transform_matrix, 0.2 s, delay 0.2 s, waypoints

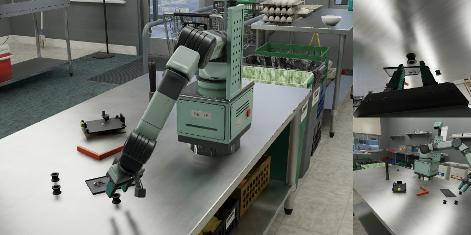R 95 506 45, 54 -22 -81, 37 93 -1, 40. Camera -629 1469 713, 44 -83 -35, -88 -47 -2
matrix: -0.758 0.373 0.536 0.095 0.298 0.928 -0.224 0.506 -0.581 -0.010 -0.814 0.045; gripper: 0.040

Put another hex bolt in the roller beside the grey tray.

matrix: -0.757 0.374 0.536 0.095 0.299 0.927 -0.225 0.506 -0.581 -0.010 -0.814 0.049; gripper: 0.035
